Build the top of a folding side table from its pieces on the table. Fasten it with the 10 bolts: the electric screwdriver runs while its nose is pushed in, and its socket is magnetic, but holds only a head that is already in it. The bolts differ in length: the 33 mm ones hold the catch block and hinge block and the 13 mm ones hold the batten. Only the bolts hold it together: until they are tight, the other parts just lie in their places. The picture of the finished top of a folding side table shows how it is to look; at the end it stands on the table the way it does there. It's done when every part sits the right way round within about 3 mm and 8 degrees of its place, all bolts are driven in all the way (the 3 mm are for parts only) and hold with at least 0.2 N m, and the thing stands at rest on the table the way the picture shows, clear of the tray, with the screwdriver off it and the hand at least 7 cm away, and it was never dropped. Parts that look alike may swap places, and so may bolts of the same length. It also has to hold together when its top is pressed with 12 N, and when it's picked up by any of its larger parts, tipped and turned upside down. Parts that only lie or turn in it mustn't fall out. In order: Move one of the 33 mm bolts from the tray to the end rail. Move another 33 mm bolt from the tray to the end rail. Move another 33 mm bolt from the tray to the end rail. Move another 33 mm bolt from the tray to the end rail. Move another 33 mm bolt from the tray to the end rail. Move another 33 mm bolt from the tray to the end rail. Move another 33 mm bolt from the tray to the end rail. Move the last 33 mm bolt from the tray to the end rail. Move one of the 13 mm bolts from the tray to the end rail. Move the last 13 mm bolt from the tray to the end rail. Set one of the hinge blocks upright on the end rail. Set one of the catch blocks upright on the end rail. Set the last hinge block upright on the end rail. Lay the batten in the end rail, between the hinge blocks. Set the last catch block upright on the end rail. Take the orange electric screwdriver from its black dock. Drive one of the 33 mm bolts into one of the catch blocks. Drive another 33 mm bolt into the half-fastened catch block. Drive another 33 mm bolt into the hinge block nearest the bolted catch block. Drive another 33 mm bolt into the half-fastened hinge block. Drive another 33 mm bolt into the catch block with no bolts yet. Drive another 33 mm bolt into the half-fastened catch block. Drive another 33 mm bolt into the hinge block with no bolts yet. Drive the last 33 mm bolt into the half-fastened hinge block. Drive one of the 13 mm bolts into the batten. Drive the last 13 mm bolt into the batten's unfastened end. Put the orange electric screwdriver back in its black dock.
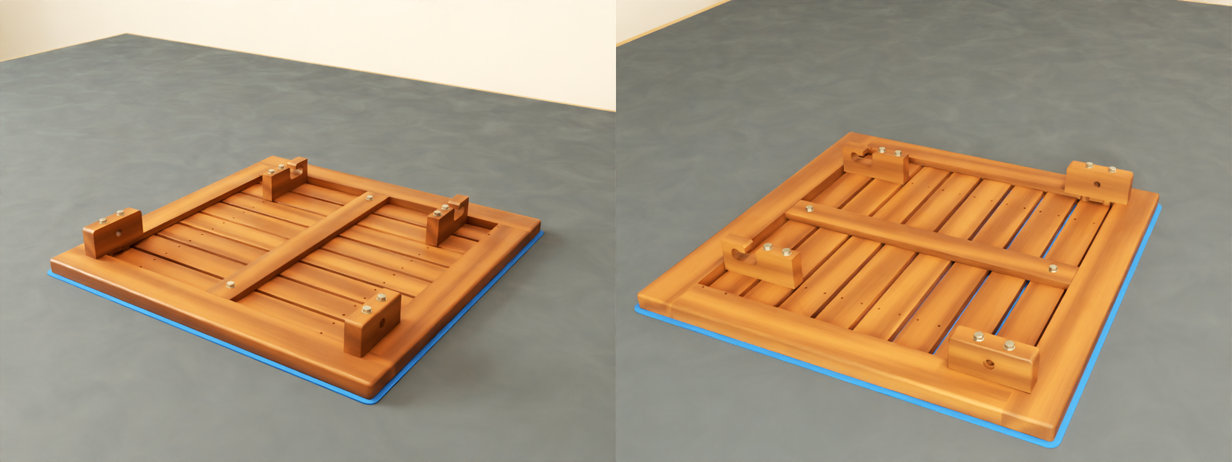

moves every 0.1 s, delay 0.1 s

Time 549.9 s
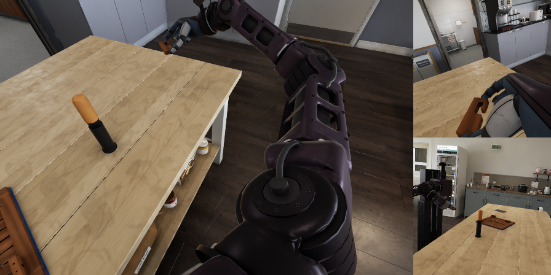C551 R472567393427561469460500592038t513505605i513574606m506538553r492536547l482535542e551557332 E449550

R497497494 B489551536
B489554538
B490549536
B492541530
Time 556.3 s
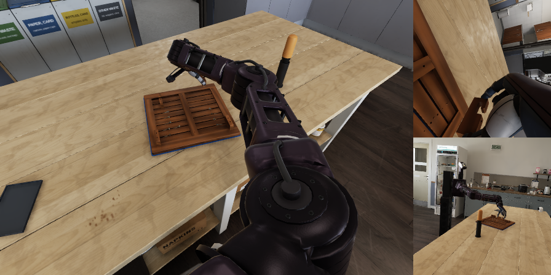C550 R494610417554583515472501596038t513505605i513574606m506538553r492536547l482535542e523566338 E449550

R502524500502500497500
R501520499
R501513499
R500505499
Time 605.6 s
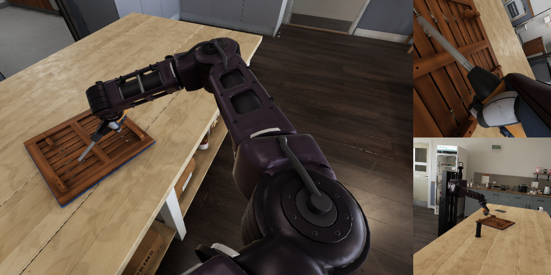C550 R432618355526595519417511555000t529549589i517530569m504529569r493522564l482525565e504554338 E449550

R500516494496501501500m500508474l499508473
R499509497m500508472l499508472
Rm500508474l499508473
Rt498513493m500508472l499508472
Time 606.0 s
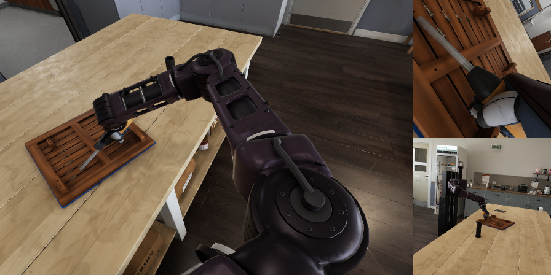C550 R432625353525596514418514556000t529549589i517530569m504529569r493522564l483525565e504557338 E449550

R500498498m500508474l499508473
Rm500508472l498508472
Rm500508474l499508473
Rm500508472l499508472
Rm500508474l499508473
Rm500508472l499508472
Rm500508474l499508473
Rm500508472l499508472
Rm500508474l499508473
Rm500508472l498508472
Rm500508474l499508473
Rm500508472l499508472
R501501499m500508474l499508473
R501504500m500508473l499508472
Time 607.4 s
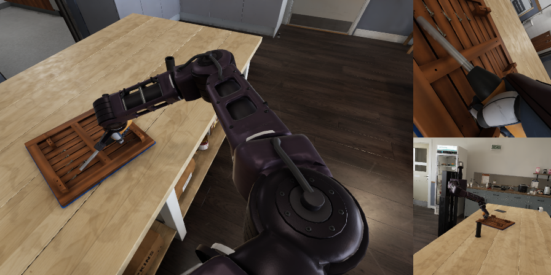C550 R432625353525596514418513556000t529548589i517530569m504529569r493522564l482525565e504557338 E449550

R501504500501499501500l499508473
R500503499l499508472
R498501497l499508473
R497500495l498508472
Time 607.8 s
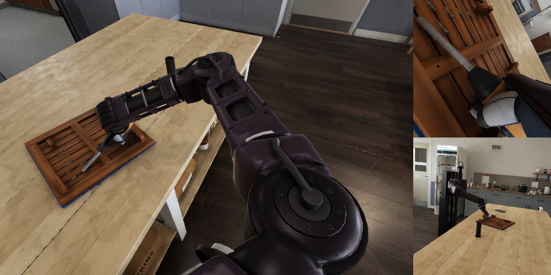C550 R432628353524596515417512555000t529548589i517530569m504529569r493522564l483525565e504559338 E449550

R495500493l499508473
R494501492499500500500t499514491l499508472
R493501492l499508473
R494500493500500500500l499508472
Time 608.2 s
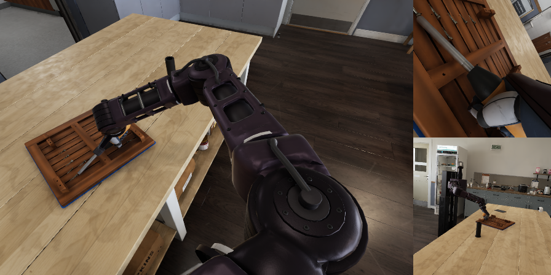C550 R429628351524596513417513555000t529549589i517530569m504529569r493522564l483525565e502559338 E449550

R495499494l499508473
R497499495t498513492l498508472
R499499496500500500500l499508473
Rl499508472
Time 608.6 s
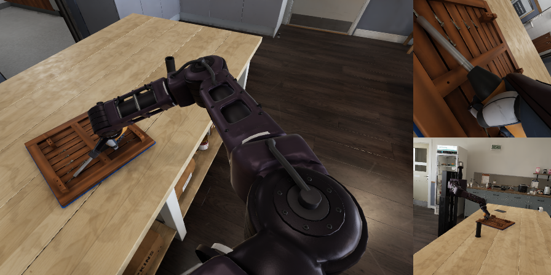C550 R428628349523596513417512555000t529549589i517530569m504529569r493522564l482525565e500560337 E449550

R499499498l499508473
Rl499508472
Rt498513493l499508473
R499499497l499508472
R498499496l499508473
Rl499508472
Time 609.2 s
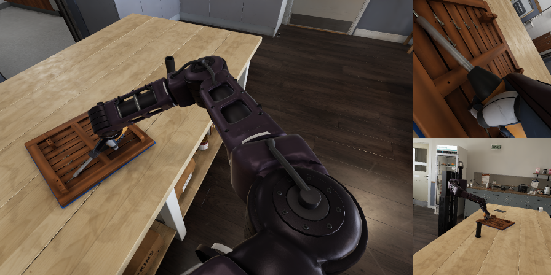C550 R427629349523597512417512555000t529549589i516530569m504529569r493522564l482525565e500560337 E449550

R497498496l499508473
R497498496l499508472
Rl499508473
R497499495l499508472
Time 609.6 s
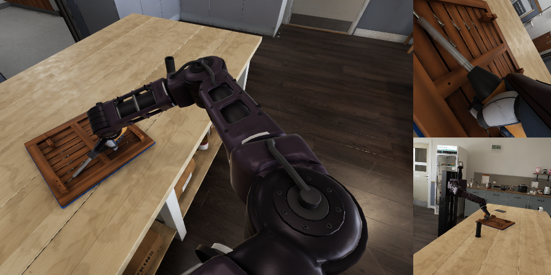C550 R427629348523597512418512555000t529548589i516530569m504529569r493522564l482525565e500560337 E449550

Rl499508473
Rt499513492l498508472
Rl499508473
R498498496l499508472
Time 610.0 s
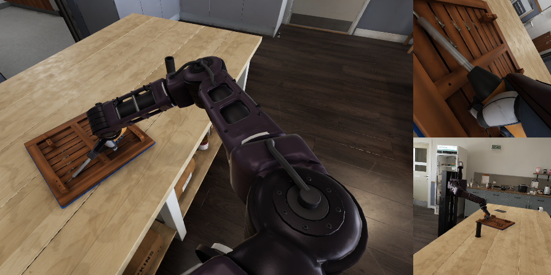C550 R427629348523597512418512555000t529548589i516530569m504529569r493522564l482525565e499560337 E449550

Rl499508473
Rl499508472
Rl499508473
Rl499508472e506527497
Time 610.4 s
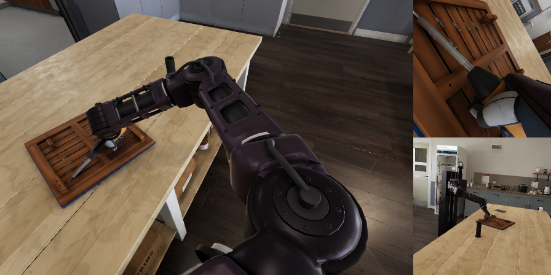C550 R427629348523597512418512555000t530549589i516530569m504529569r493522564l482525565e499560337 E449550

Rl499508473
Rl499508472
Rl499508473
Rl499508472
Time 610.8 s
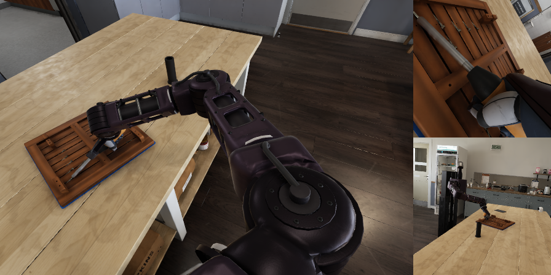C550 R427628348523597512418512555000t530549589i516530569m504529569r493522564l482525565e501567336 E449550

Rl499508473
Rl499508472
Rl499508473
Rm501508473l499508472
Rl499508473
Rl499508472
Rl499508473
Rl499508472
R500498499
R503497502
R505495503
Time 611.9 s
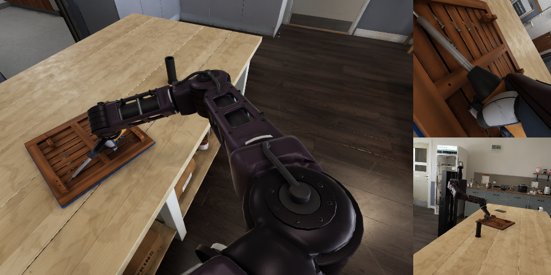C550 R427628348523597512417512555000t530549589i517530569m505529569r493522564l482525565e502567336 E449550

R506493504m500508473
R505488504502499500500
R502484504503499500500
R499477503505499499500
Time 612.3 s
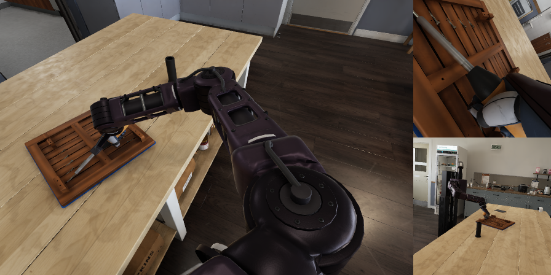C550 R429625350523596514417512555000t530549589i517530569m505529569r493522564l482525565e504566337 E449550

R497470504508498499500
R495462506511496498500e497480502
R494458510514495498500e494471502
R492462515515494497500
